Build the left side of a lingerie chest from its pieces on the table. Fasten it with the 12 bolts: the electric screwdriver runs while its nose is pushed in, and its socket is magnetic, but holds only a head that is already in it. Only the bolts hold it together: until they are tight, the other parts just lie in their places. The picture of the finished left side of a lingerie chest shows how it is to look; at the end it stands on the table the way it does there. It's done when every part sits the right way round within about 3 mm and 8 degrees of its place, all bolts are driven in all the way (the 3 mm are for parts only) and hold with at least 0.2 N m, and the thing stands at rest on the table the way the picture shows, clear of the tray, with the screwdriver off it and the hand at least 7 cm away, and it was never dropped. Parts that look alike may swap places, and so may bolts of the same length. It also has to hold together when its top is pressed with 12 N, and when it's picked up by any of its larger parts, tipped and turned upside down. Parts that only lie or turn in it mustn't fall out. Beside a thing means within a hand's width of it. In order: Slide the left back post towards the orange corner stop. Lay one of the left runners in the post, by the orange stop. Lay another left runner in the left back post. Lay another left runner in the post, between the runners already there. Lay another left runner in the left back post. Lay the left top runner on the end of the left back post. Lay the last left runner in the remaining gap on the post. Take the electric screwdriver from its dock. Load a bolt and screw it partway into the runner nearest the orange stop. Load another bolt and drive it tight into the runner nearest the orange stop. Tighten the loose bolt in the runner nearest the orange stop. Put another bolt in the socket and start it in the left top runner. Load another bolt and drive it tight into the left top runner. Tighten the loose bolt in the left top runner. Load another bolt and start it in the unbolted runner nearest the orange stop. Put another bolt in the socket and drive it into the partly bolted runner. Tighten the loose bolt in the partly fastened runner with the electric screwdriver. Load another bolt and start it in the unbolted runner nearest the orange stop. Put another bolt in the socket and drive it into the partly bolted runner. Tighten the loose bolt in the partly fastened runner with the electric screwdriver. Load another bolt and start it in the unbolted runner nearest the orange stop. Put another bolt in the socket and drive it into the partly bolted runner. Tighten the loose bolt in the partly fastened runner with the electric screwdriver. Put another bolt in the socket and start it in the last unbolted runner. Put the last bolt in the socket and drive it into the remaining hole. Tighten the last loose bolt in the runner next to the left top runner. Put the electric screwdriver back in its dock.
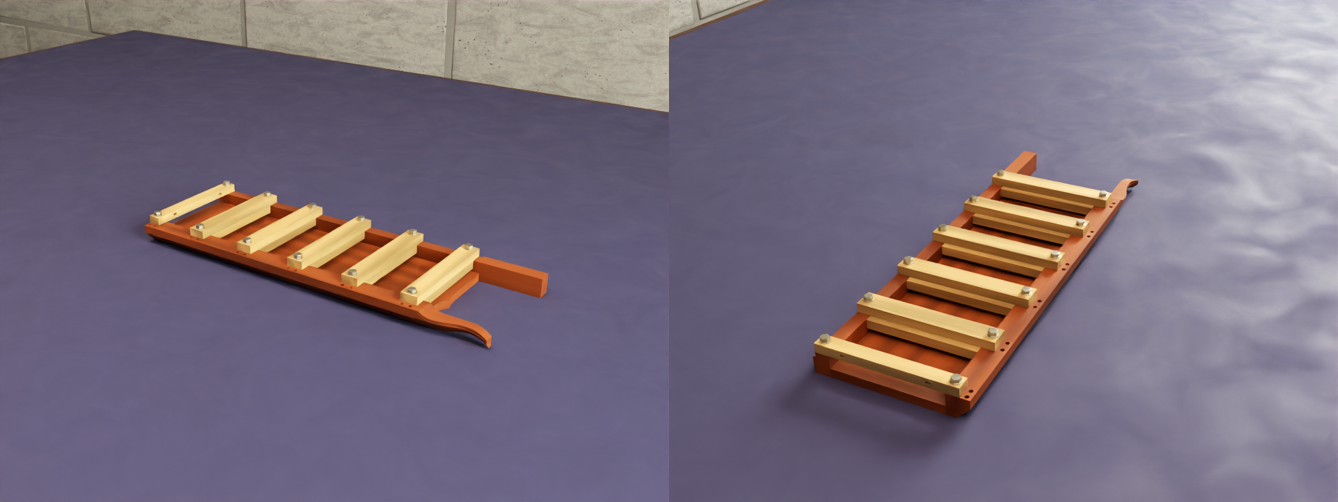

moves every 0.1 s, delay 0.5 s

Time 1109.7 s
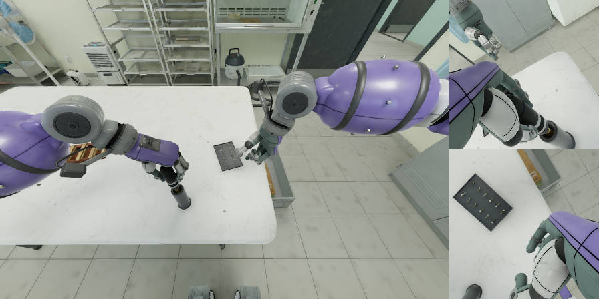C550 R512589316429566475557574536022t517521606i517572607m507544574r490540566e598529285 L463587302499600500401499485022t515475624i523437625m507439626r490457556e382552256 E500550

L498470504
L492473513500498500500
L485479523500497500500
L479492533500496500500
L477504538500496500500
